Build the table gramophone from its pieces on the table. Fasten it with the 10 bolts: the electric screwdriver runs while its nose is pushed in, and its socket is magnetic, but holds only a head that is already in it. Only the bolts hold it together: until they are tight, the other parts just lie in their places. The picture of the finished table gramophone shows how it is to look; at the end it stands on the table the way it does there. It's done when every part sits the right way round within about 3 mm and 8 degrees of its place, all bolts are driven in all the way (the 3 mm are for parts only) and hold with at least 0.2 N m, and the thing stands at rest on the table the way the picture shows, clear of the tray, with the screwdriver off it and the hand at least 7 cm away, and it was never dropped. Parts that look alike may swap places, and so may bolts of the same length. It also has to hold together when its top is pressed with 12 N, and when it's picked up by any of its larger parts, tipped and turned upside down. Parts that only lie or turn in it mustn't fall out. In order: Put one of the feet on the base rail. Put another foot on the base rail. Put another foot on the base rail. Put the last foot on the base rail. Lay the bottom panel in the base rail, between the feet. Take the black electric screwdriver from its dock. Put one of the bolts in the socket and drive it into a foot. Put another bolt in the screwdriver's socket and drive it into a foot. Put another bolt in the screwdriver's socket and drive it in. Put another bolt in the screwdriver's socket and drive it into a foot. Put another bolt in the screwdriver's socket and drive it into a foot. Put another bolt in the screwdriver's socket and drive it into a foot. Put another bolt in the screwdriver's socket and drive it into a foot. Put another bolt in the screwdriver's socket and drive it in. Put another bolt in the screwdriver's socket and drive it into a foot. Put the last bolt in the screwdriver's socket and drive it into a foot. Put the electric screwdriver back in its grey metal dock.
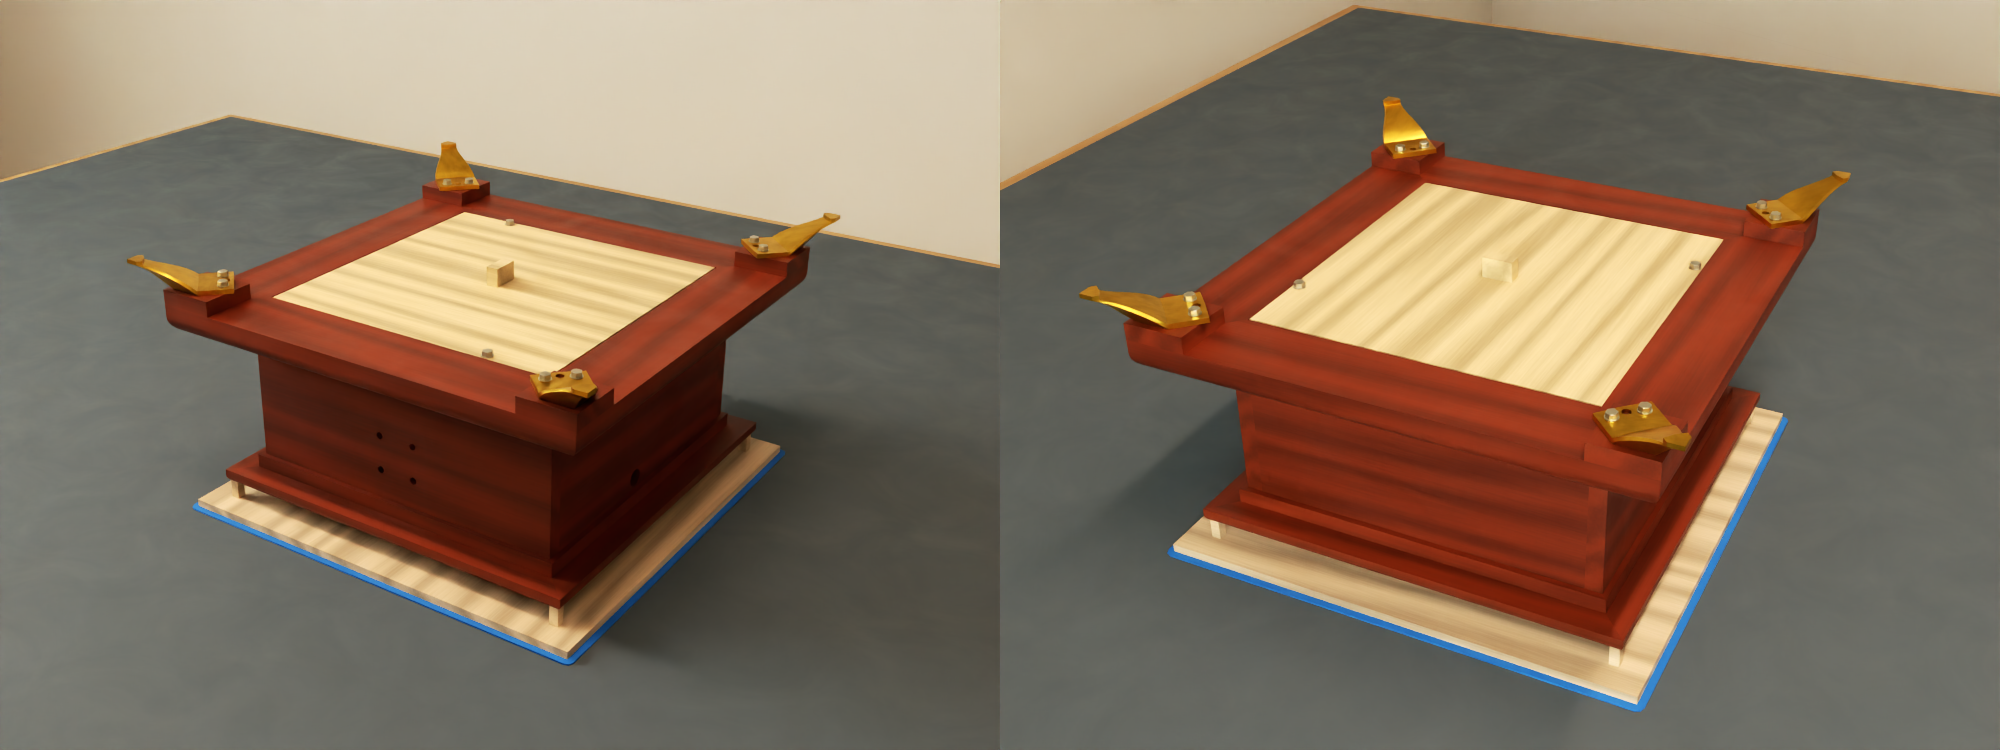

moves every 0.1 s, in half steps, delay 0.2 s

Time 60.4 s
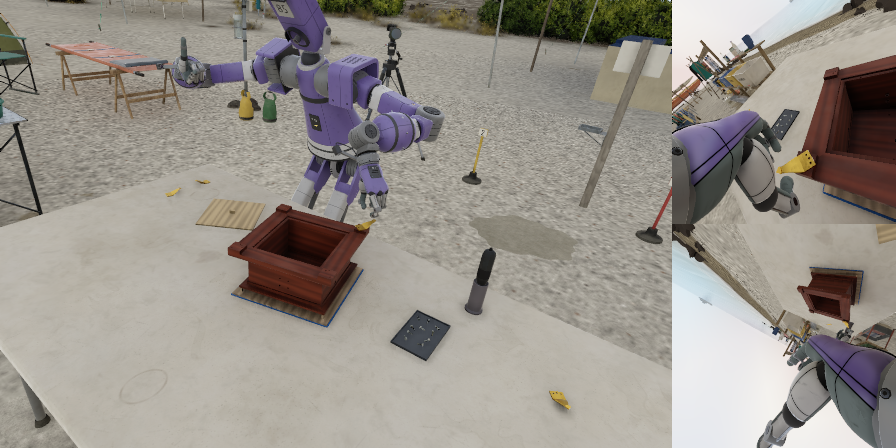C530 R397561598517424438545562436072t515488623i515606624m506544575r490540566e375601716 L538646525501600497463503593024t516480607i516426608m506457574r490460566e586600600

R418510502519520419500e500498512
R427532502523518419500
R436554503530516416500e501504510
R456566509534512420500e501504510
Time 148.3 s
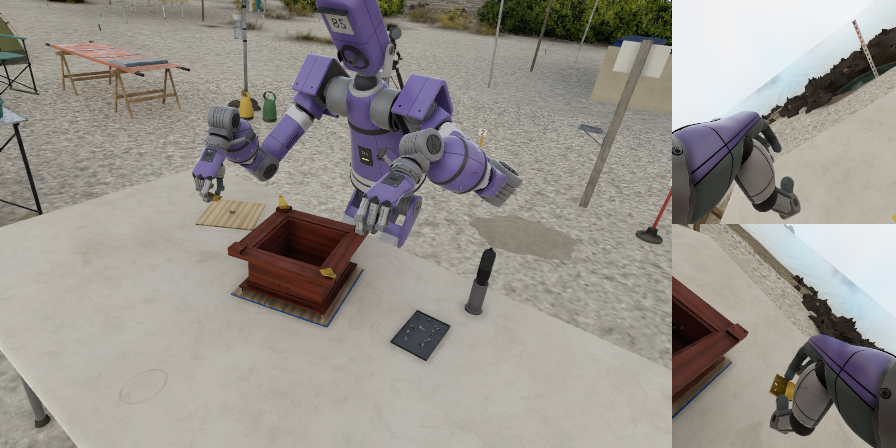C530 R433640518500600499476499403014t517527607i517566608m506545563r490543556e452642594 L528612436481594471552535578024t516481607i517426608m506456574r490460566e612606500

R555528416497452498500e487462467
R552526421497454498500e485454462
R546530427497458501500t499504497e495458460
R535530442496466500500
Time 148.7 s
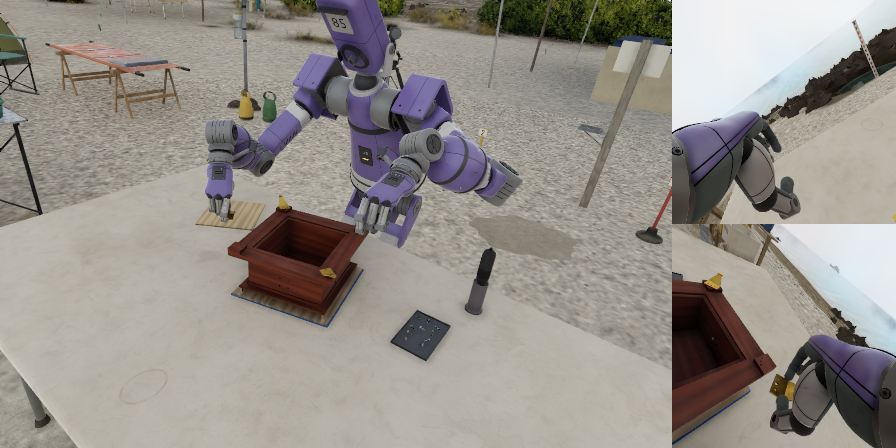C530 R444644501500600498509498400013t517527607i517566608m506545563r490543556e449634586 L528612436481594471552535578024t516481607i517426608m506456574r490460566e612605500

R520532465497480498500
R507530488498492499500
hold
R499506502
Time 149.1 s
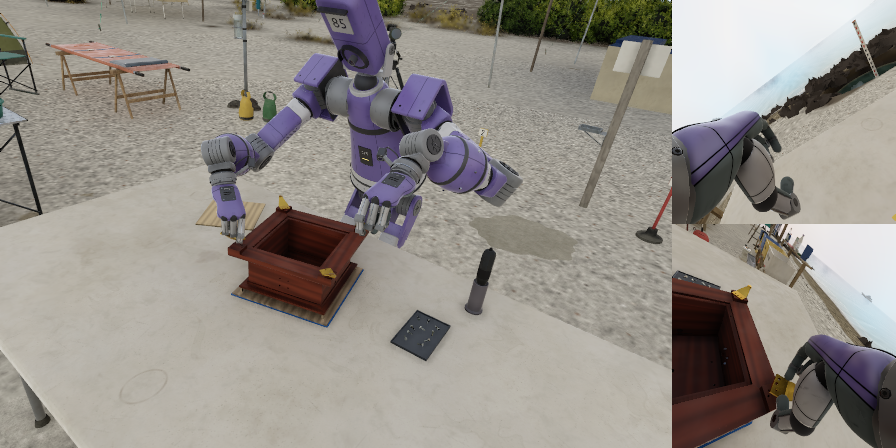C530 R453651486501600498538497408013t516527607i517566608m506545563r490543556e451627578 L529612436481594471552534578024t516481607i517426608m506456574r490460566e612605500

hold
hold
hold
hold
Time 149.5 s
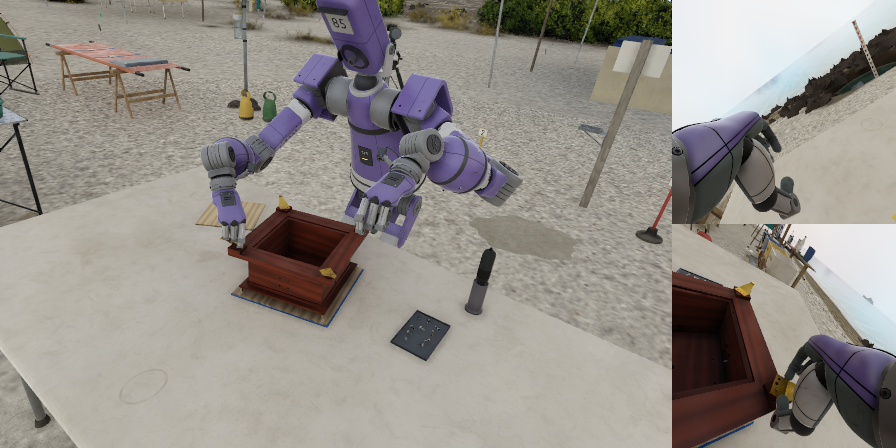C530 R453653486501600497539497408013t516527607i517566608m506545563r490543556e451628578 L528612436481594471552535578024t516481607i517426608m506456574r490460566e612605500

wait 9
R500504500497500505500
R498508499497500510500
R498510499496500511500
R499508497495500509500
R501504498497500505500
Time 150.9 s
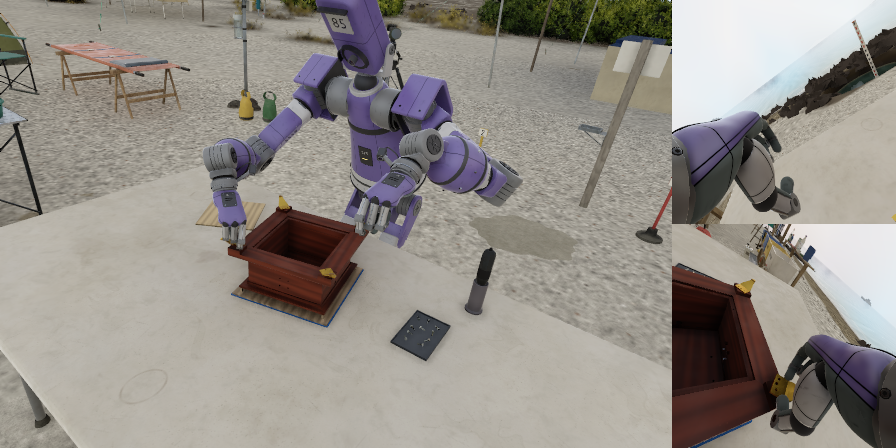C530 R453654486499600496539497408013t516527607i517566608m506545563r490543556e451629579 L528612436481594471552535578024t516481607i517426608m506456574r490460566e612605500

R500500500
hold
hold
hold
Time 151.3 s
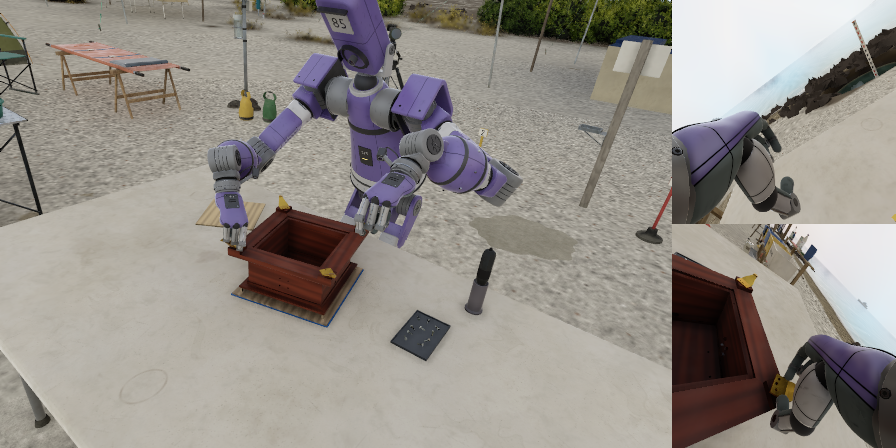C530 R453655486493600493539496408013t516527607i517566608m506545563r490543556e451630580 L528612436481594471552535578024t516481607i517426608m506456574r490460566e612605500

hold
R500504500
R500506500
R500506500
R500504500
hold
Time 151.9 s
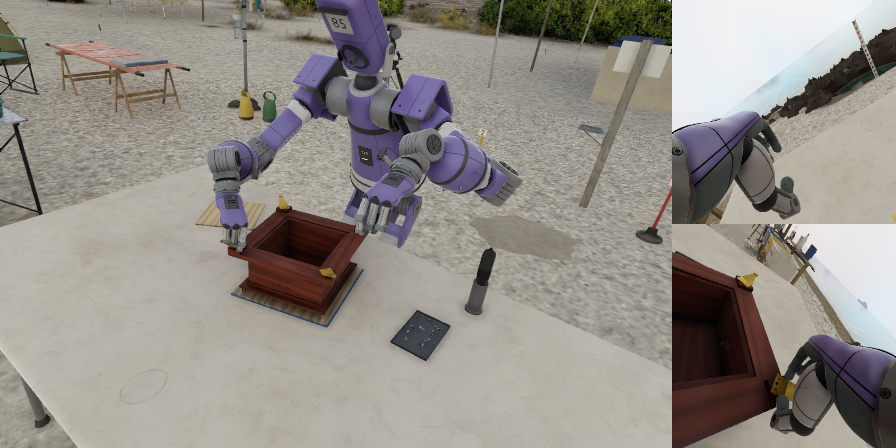C530 R453656486493600493539497408013t516527607i517566608m506545563r490543556e451630580 L528612436481594471552535578024t516481607i517426608m506456574r490460566e612605500

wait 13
Rt500504499
Rt500502499i501496499
Rt500500499i500501500
Rt500499500
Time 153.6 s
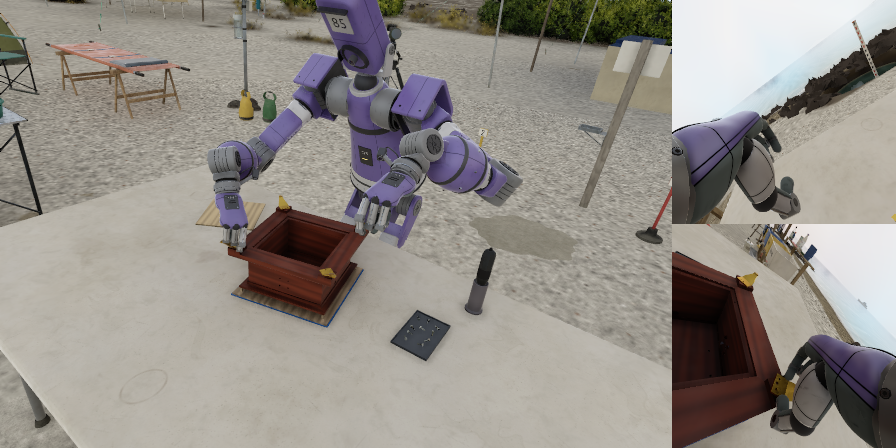C530 R453656486493600493539496408013t516527607i517566608m506545563r490543556e451630580 L528612436481594471552535578024t516481607i517426608m506456574r490460566e612605500

Rt499498500i499502500
Rt499497500i499503500
Rt499496500i499504500
Rt500494501i499507500m500499505r500498504
